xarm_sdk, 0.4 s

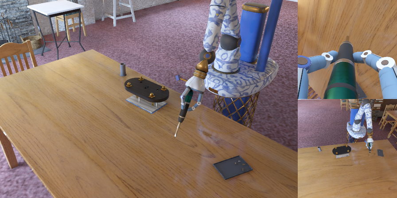R 524 88 213, 52 4 -85, -85 14 -51, 21, tips 0 -25 145, 16 8 145, -11 5 146. Base. Camera 1382 713 933, -59 -60 -54, -72 70 0
arm.set_servo_cartesian([523.7, 87.6, 213.0, -149.1, 6.0, -95.8])
arm.set_gripper_position(124)
arm.move_thumb(0.0, -24.8, 145.1)
arm.move_index(15.8, 8.3, 145.1)
arm.move_middle(-11.3, 5.2, 145.8)
base.move(0.0, 0.0, 0.0)

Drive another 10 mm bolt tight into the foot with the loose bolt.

arm.set_servo_cartesian([516.9, 51.3, 226.1, -154.5, 10.5, -107.9])
arm.set_gripper_position(35)
arm.move_thumb(2.0, 7.8, 125.3)
arm.move_index(-13.5, -20.0, 116.9)
arm.move_middle(9.0, -7.6, 131.8)
